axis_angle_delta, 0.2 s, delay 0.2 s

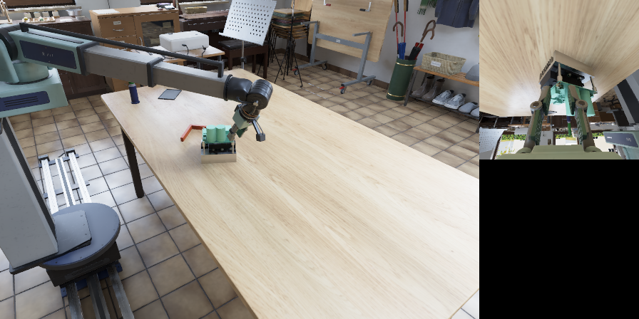R 644 -551 886, -7 53 -85, -99 -12 1, 30. Base. Camera 142 -1405 1428, 43 71 -55, 86 -52 1

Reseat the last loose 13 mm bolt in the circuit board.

position: 0.0 0.0 -0.6; rotation: -0.99 -0.08 0.14 0.2
